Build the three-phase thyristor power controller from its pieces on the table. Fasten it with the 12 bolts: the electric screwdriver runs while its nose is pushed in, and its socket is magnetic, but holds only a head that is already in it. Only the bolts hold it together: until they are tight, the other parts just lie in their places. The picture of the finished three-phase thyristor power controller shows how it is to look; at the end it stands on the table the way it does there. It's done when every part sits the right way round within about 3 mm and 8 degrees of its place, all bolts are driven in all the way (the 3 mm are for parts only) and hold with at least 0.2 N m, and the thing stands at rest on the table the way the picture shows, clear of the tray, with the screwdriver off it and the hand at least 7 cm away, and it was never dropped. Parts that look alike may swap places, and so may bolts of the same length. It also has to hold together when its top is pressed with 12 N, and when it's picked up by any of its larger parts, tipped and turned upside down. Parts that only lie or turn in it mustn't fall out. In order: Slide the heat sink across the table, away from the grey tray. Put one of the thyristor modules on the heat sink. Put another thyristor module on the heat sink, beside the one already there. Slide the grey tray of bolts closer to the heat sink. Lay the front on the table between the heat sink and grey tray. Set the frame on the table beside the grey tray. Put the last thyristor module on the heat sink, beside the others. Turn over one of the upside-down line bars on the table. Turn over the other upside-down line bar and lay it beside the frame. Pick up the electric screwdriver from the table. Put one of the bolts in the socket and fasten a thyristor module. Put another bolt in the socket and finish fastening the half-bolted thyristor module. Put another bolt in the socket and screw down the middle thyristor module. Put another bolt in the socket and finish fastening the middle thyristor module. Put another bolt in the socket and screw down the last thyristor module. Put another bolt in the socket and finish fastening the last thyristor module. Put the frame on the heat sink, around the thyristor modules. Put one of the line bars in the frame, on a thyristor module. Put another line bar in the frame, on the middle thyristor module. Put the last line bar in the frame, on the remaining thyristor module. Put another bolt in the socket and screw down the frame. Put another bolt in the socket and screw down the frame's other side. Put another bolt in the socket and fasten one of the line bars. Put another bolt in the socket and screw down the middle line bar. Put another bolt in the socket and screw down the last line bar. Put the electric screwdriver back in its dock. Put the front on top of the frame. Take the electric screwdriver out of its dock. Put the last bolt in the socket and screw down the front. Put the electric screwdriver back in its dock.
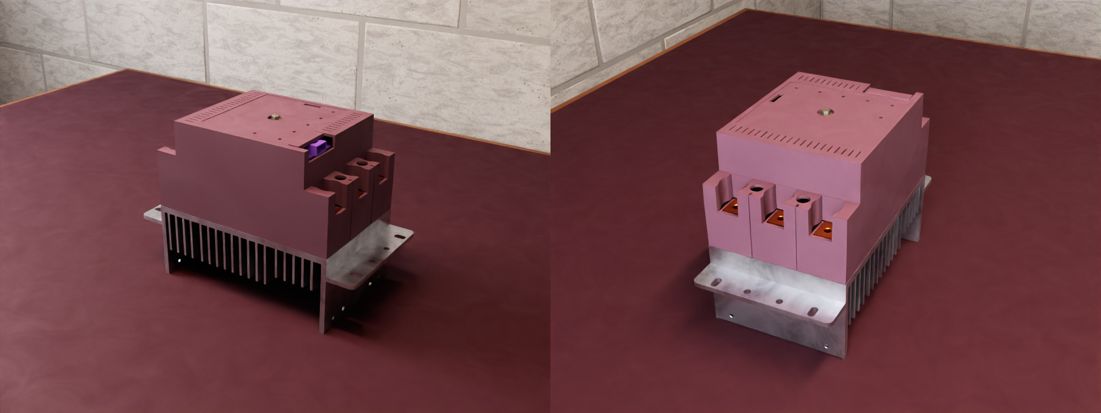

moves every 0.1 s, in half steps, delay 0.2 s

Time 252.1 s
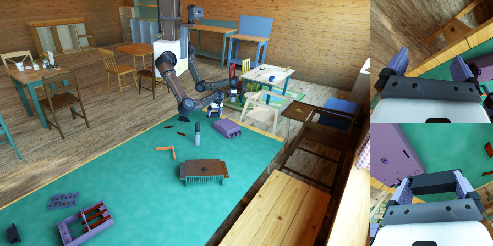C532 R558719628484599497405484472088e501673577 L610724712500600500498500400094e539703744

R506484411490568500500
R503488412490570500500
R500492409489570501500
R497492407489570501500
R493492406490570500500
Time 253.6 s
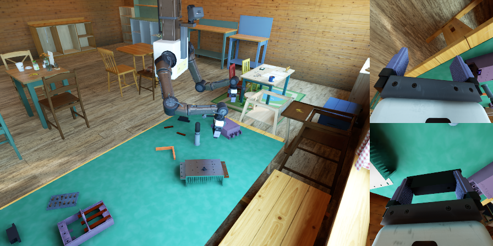C532 R552713556486599503509498600088e477664561 L610724712500600500498500400094e539703744

R468502414493570496500
R465504414493570496500
R464508415491570495500
R461512416492570494500
R460516417492570494500
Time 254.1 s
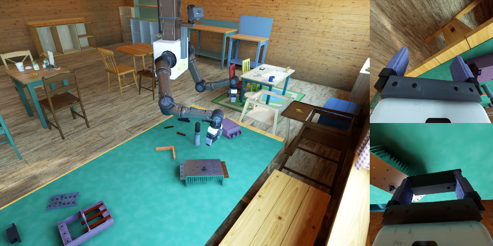C532 R544713533491600503567504574088e471662559 L610724712500600500498500400094e539703744

R457522420494568495500
R459532427495564493500
R465538439495554493500
R475544461495534496500
R488538483497516497500
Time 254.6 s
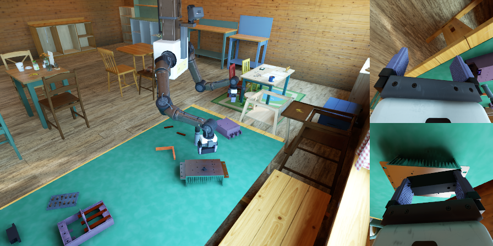C532 R533719511498600501598502520088e468661558 L610724712500600500498500400094e539703744

R498522496
hold
hold
hold
hold
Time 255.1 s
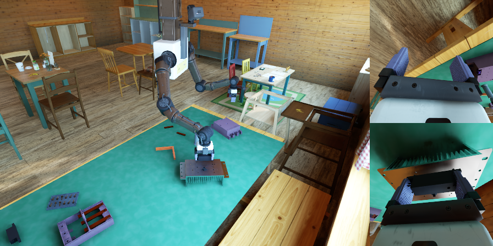C532 R529726506500600499600500503088e469663559 L610724712500600500498500400094e539703744

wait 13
R500504500
R501514498500502500500
R501522498
R503520500
R502512501
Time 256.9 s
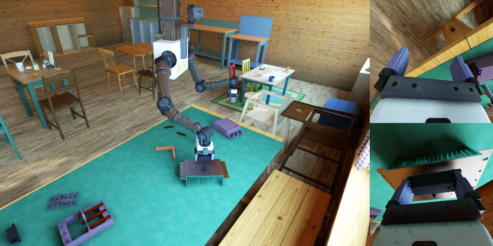C532 R529727506500600499600500504088e470664560 L610724712500600500498500400094e539703744

R500508500
R500506500
R500504500
hold
hold
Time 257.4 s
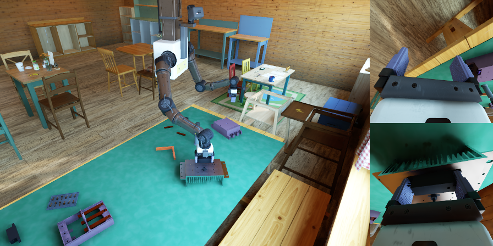C532 R529731506500600499600500503088e472665561 L610724712500600500498500400094e539703744

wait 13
R502500501
R503498500500500500514
hold
hold
R500500500
R497496500
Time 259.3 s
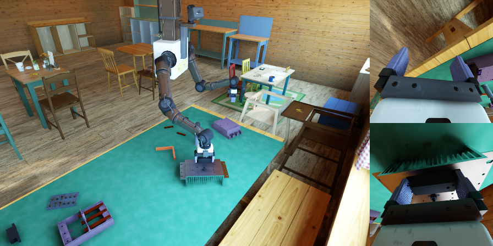C532 R530731506500600499600500503094e472665561 L610724712500600500498500400094e539703744

R498490499
R500480500
R501472498
R498460499
R497440500
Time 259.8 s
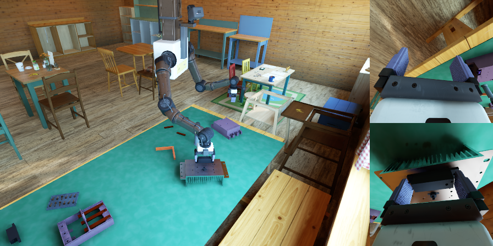C532 R530729506500600499600500503094e471664560 L610724712500600500498500400094e539703744

R497430500
R498434499e480470483
R500454500
R500478500
hold
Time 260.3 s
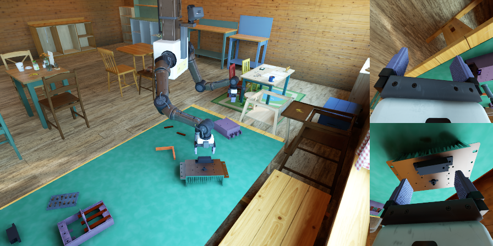C532 R529713506500600499600500503094e465659557 L610724712500600500498500400094e539703744

hold
hold
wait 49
B499500498
B494502490
B486505477
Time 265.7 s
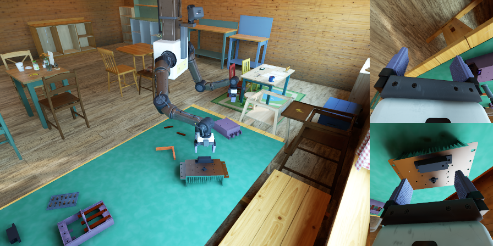C532 R529711506500600499600500503094e465658556 L610724712500600500498500400094e539703744

B477508464
B469510452
B462511442
R499500502 B456511434
B451510428
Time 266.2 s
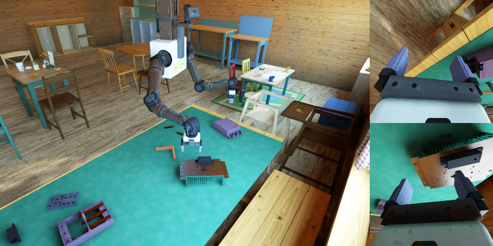C532 R504711507500600499600500493094e444658563 L604724704500600500488500401094e537703743

B448508423
B446506421
B445503421
B446499424
B450496428
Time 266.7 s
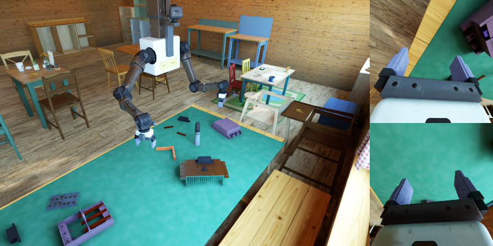C532 R431711521500600499594500467094e388658591 L579724685500600500463500407094e525703741

B456494434
B463493443
B470493453
B478493464
B486495477
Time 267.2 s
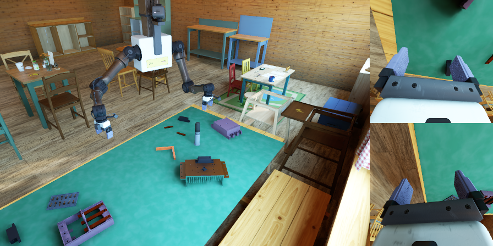C532 R366711546500600499584500446094e338658627 L549724671500600500442500418094e508703737

B494498490
hold
hold
hold
hold
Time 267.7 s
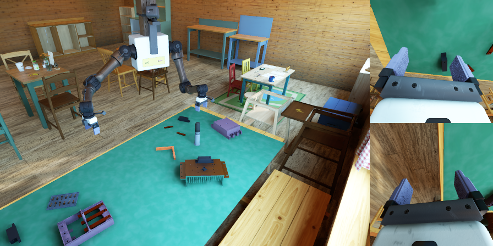C532 R342711559500600499579500438094e325658638 L536724665500600500435500424094e502703735

hold
hold
R500500500
hold
hold
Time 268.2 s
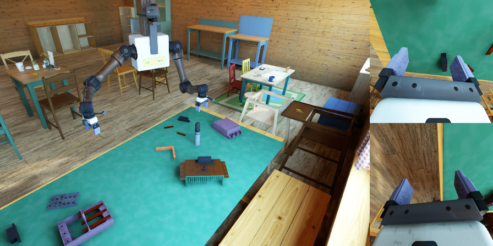C532 R343711558500600499579500439094e325658638 L536724665500600500435500424094e502703735

hold
hold
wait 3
L487504500500510500500
L469510500500524500500
L448518501500542500500
